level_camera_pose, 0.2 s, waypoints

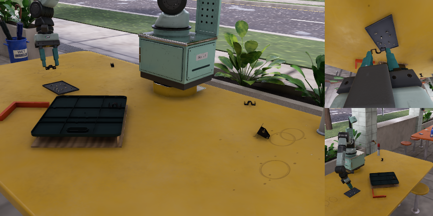R -467 373 1338, 16 93 -32, 87 2 50, 41. Camera 479, 1 39 92, 100 -2 0
R383593584516593468587502550041

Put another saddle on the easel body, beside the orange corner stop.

R386593574520586452591503542035
